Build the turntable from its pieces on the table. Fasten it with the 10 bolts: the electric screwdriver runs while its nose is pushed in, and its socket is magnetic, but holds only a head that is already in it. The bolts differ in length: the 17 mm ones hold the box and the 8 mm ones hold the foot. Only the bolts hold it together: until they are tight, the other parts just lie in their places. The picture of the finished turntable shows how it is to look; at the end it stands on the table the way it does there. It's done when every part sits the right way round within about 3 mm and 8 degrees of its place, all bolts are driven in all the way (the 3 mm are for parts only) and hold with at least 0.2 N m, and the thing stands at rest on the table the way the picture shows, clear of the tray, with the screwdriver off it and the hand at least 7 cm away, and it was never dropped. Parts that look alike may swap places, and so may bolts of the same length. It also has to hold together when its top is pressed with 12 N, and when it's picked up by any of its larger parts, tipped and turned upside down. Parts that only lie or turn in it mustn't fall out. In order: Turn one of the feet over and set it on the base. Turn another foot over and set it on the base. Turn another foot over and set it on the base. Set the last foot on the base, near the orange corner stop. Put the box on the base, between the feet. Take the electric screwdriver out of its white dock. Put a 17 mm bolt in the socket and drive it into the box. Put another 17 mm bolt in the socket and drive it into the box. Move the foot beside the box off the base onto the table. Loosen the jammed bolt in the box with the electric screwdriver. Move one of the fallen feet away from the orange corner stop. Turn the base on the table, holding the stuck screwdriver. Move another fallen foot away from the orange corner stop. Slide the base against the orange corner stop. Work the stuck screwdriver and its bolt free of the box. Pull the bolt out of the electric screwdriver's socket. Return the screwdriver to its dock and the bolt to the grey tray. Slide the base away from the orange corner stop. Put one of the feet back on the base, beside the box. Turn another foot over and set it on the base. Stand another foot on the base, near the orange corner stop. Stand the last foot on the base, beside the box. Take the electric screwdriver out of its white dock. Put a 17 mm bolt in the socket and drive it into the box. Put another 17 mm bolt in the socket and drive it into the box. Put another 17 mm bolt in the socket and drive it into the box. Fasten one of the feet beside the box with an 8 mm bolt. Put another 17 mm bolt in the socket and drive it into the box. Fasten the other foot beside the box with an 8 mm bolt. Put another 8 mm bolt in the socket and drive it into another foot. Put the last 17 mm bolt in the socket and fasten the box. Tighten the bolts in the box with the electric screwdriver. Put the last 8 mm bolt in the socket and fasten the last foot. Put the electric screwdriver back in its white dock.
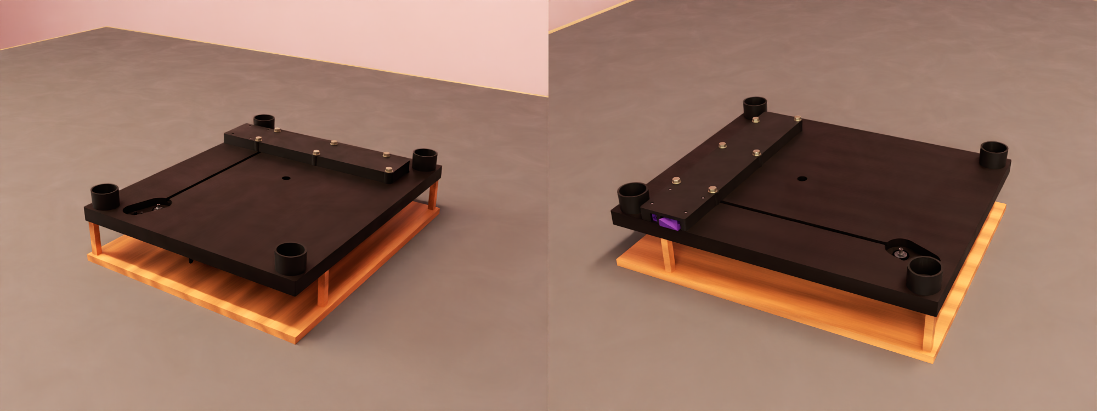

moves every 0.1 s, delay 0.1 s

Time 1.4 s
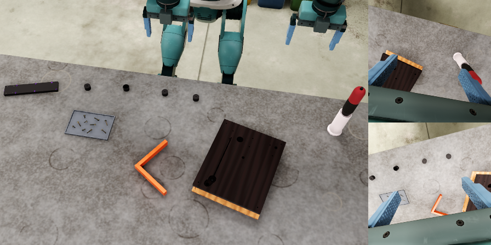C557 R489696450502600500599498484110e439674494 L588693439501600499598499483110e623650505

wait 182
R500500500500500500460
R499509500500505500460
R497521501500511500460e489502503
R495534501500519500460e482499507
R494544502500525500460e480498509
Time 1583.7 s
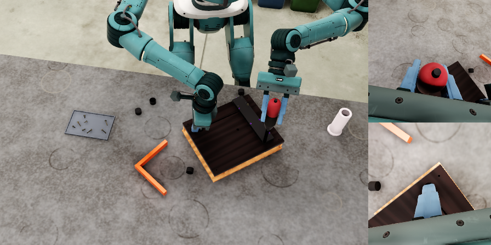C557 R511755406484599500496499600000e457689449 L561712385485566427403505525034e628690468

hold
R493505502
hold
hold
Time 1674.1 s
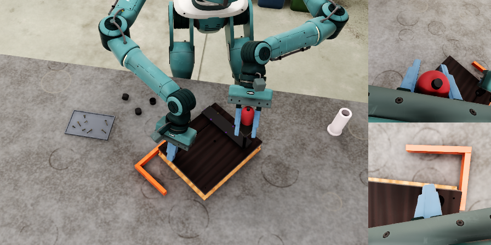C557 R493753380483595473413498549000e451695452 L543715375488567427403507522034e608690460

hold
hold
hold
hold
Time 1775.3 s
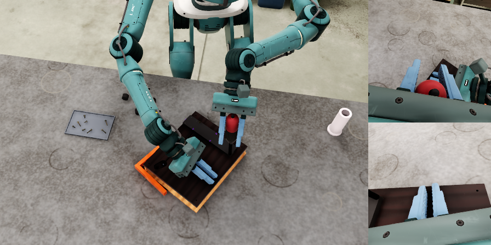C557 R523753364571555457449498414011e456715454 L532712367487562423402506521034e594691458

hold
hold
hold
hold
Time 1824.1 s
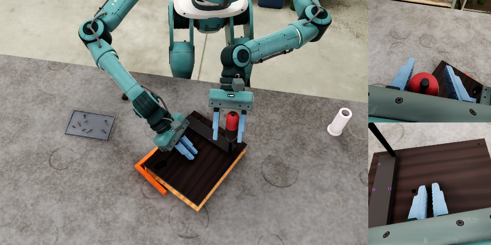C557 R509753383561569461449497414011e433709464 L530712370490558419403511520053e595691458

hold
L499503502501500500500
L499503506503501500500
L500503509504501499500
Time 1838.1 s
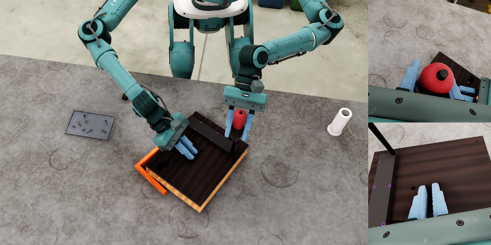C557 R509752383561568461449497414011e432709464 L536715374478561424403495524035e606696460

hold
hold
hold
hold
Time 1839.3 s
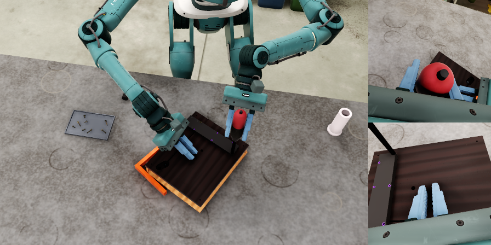C557 R509752383561569461449497414011e432709464 L536715374478561424403495524035e607696460

hold
hold
hold
hold
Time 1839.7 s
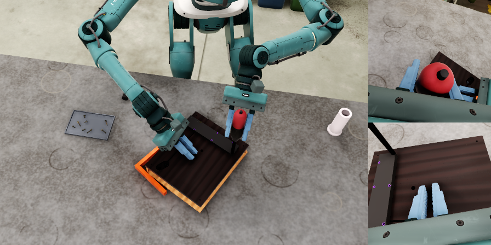C557 R509752383561569461449497414011e432709464 L536715374478561424403495524036e607696460

hold
hold
hold
hold
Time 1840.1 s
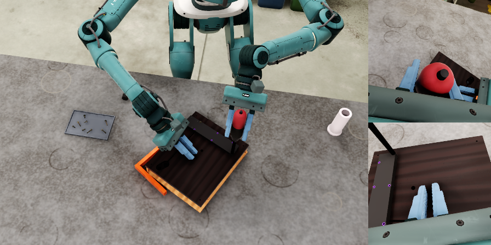C557 R509752383561569461449497414011e432709464 L536715374478561424403495524036e607696460

hold
hold
hold
hold
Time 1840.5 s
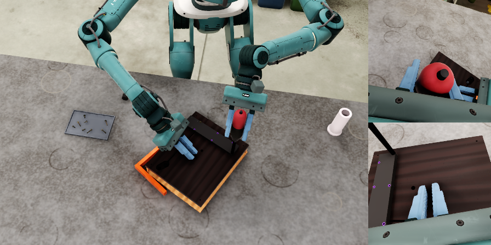C557 R509752383561569461449497414011e432709464 L536715374478561424403495524036e607696460

hold
hold
hold
hold
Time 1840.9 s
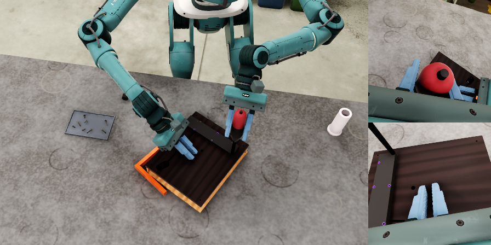C557 R509752383561569461449497414011e432709464 L536715374478561424403495524036e607696460

hold
hold
hold
hold
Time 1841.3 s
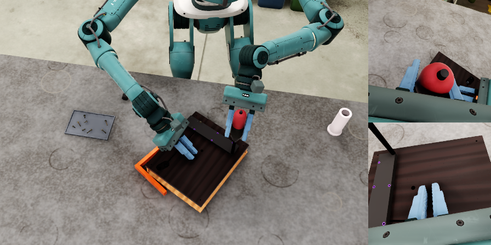C557 R509752383561569461449497414011e432709464 L536715374478561424403495524036e607696460

hold
hold
hold
hold
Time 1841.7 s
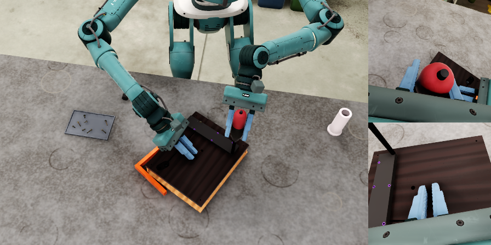C557 R509752383561569461449497414011e432709464 L536715374478561424403495524036e607696460

hold
hold
hold
hold
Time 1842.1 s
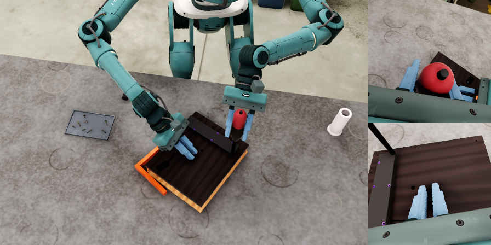C557 R509752383561569461449497414011e432709464 L536715374478561424403495524036e607696460

hold
hold
hold
hold
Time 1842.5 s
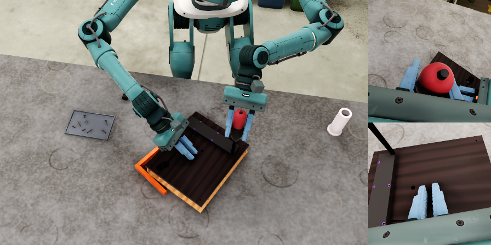C557 R509752383561569461449497414011e432709464 L536715374478561424403495524036e607696460

hold
hold
hold
hold
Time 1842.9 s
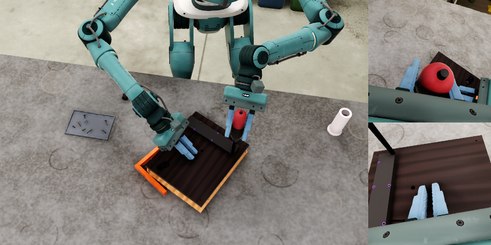C557 R509752383561569461449497414011e432709464 L536715374478561424403495524036e607696460

hold
hold
hold
hold
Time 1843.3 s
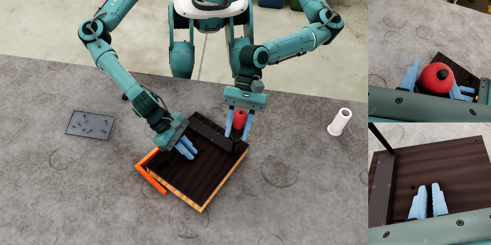C557 R509752383561569461449497414011e432709464 L536715374478561424403495524036e607696460

hold
hold
hold
hold
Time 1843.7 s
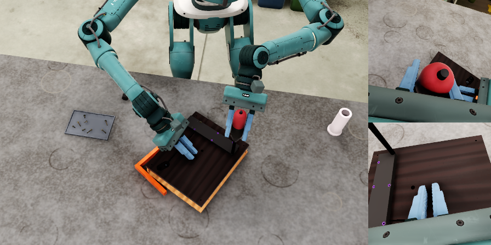C557 R509752383561569461449497414011e432709464 L536715374478561424403495524036e607696460

hold
hold
hold
hold
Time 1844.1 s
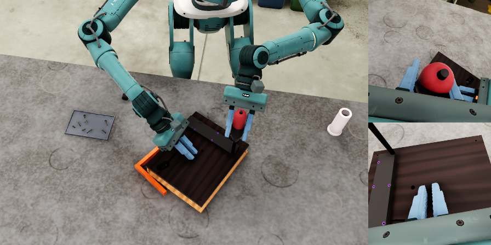C557 R509752383561569461449497414011e432709464 L536715374478561424403495524036e607696460

hold
hold
hold
hold
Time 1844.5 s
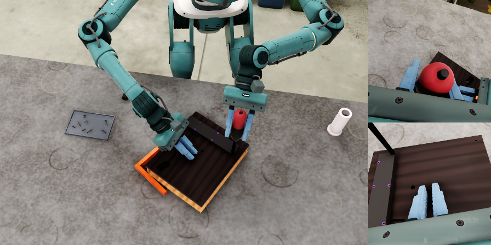C557 R509752383561569461449497414011e432709464 L536715374478561424403495524036e607696460

hold
hold
hold
hold
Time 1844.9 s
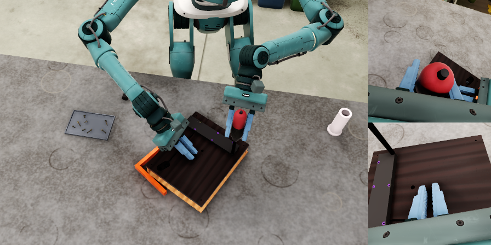C557 R509752383561569461449497414011e432709464 L536715374478561424403495524036e607696460

hold
hold
hold
L507503498
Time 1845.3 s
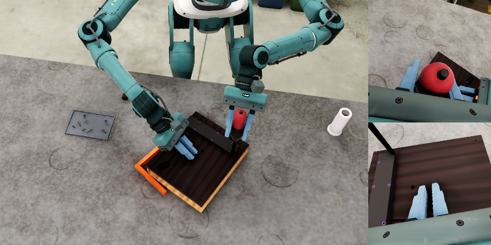C557 R509752383561569461449497414011e432709464 L536715374478561424403495524036e607696460

L505503497501499502500
L502503496502499500500
L501503496502499499500
L501502497501499499500
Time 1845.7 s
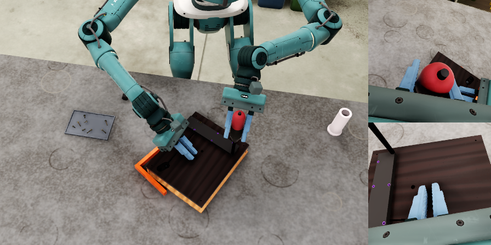C557 R509753383561569461449497414011e433709464 L535715373480563425403497523036e603695460

L501502497
L502502498
hold
hold
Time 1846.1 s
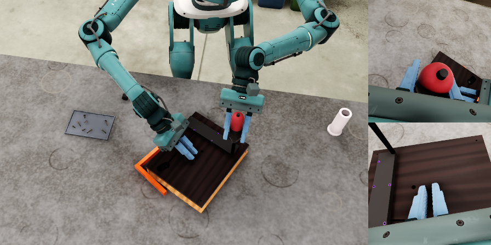C557 R509753383561569461449497414011e433709464 L535715372482564426403499523035e602694459

hold
hold
hold
hold
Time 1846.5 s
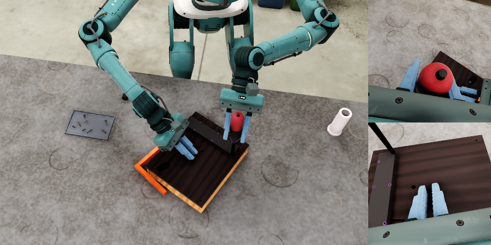C557 R509753383561569461449497414011e433709464 L535715372482565426403500523035e602694459

hold
hold
hold
hold
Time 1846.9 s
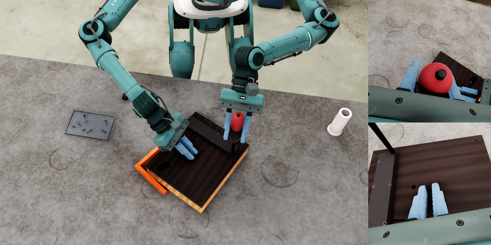C557 R509753383561569461449497414011e433709464 L535715372483564426403501523034e602694459

hold
hold
hold
hold
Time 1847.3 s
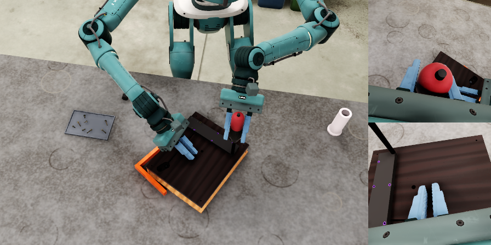C557 R509753383561569461449497414011e433709464 L535715372483564425403501523035e602694459

hold
hold
hold
hold
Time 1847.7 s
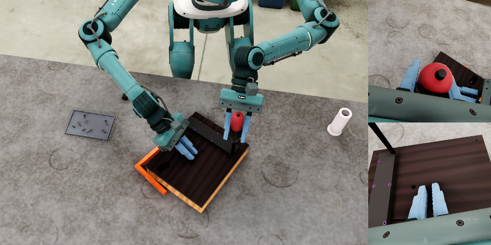C557 R509753383561569461449497414011e433709464 L535715372483564425403501523034e602694459

hold
hold
hold
L499502498501499504500
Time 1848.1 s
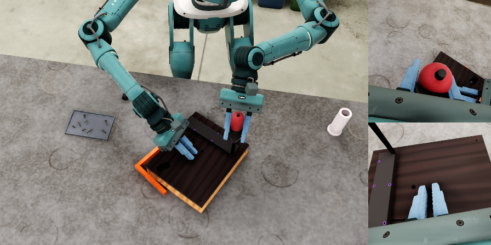C557 R509753383561569461449497414011e433709464 L535715372483564425403501523034e602694459

L497502497501500503500
L496502497501500501500
L496502498501500501500
L496502498
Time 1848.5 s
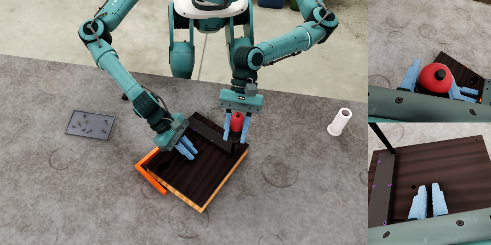C557 R509753384561569461449497414011e433709464 L535715372484565426403503523034e600693459

hold
L497501498
hold
hold
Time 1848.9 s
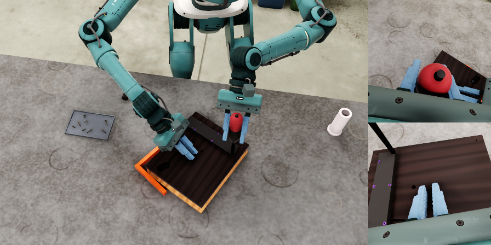C557 R509753384561569461449497414011e433709464 L535715372485566426403504523034e600693459

L497502498
hold
hold
hold
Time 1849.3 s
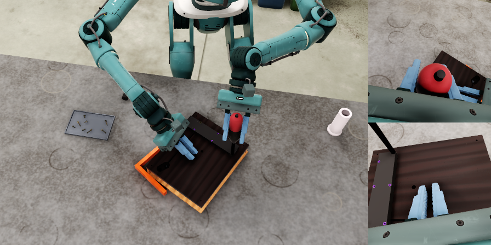C557 R509753384561569461449497414011e433709464 L535716372485566426403504523034e600693459

hold
hold
hold
hold
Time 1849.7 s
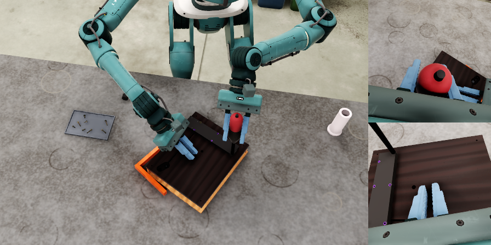C557 R509753384561569461449497414011e433709464 L535715371485566426403504523034e600693459

hold
hold
hold
hold
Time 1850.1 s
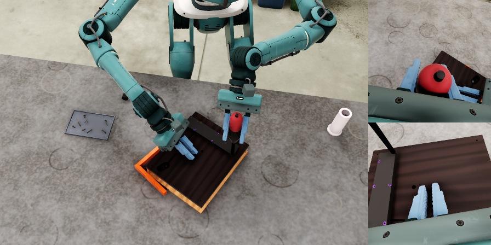C557 R509753384561569461449497414011e433709464 L535715372485566426403504523034e599693459

hold
hold
L497501499
hold
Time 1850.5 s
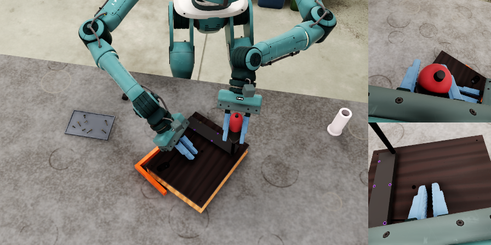C557 R509753384561569461449497414011e433709464 L535715372485566426403504523034e600693459

hold
L497501498500499503500
hold
L496502499500500501500
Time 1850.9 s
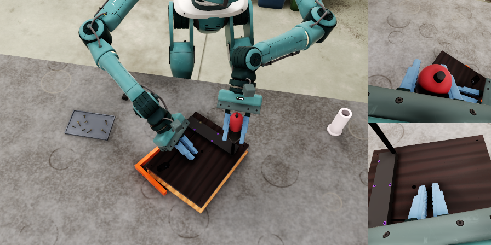C557 R509753384561569461449497414011e433709464 L535715371485566426403504523034e599693459

hold
hold
hold
hold
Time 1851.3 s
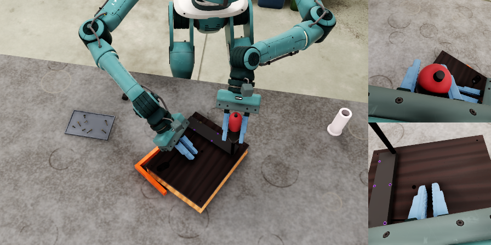C557 R509753384561569462449497414011e433709464 L534715372486566426403506523034e599693459

L497502498
hold
L497502498500500503500
hold
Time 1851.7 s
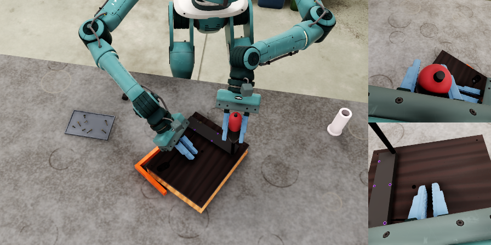C557 R509753384561569462449497414011e433709464 L534716372487566426403506523034e599692459

hold
hold
hold
hold
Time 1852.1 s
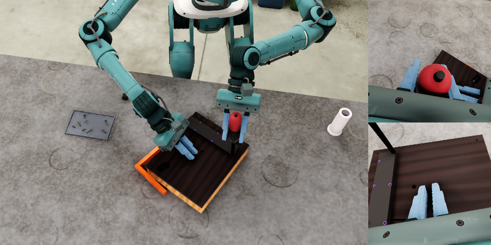C557 R509753384561569462449497414011e433709464 L534715372487566426403506523034e599692459

hold
hold
hold
hold
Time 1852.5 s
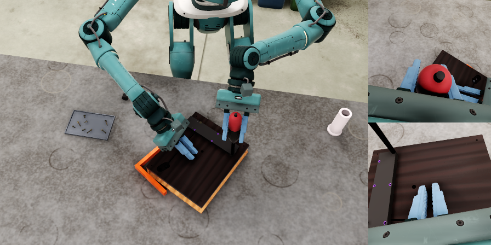C557 R509753384561569461449497414011e433709464 L535715372487566426403506523034e599693459

L497502498
hold
hold
hold
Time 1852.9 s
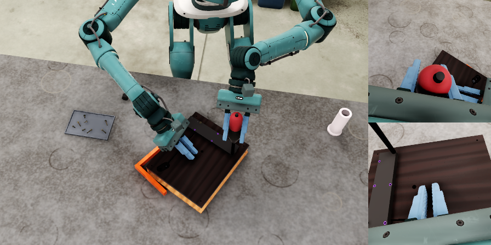C557 R509753384561569461449497414011e433709464 L534715372486566426403506523034e599693459

hold
hold
hold
hold
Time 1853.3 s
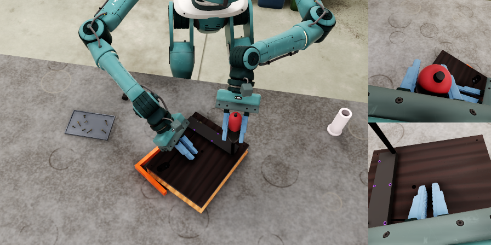C557 R509753384561569462449497414011e433709464 L534715372487566426403506523034e599692459

hold
hold
hold
hold
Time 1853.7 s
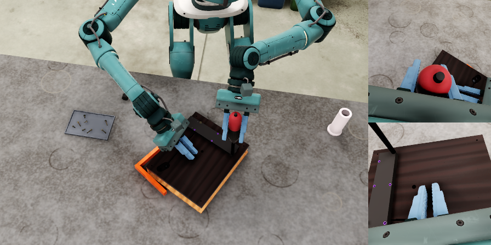C557 R509753384561569461449497414011e433709464 L534715372487567427403506523034e599692459

hold
hold
hold
hold
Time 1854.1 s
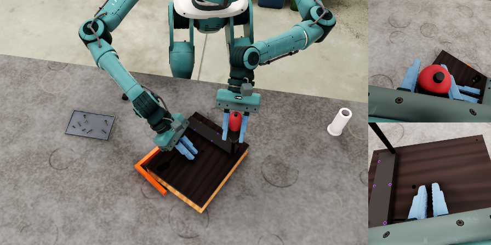C557 R509753384561569461449497414011e433709464 L534715372487566426403506523034e599693459

L497503497
L497502498
hold
hold
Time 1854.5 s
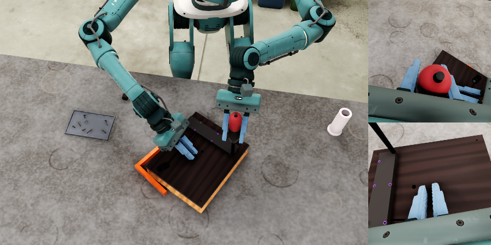C557 R509753384561569462449497414011e433709464 L534715372486566426403506523034e599693459

L497503497
L497502498
hold
hold
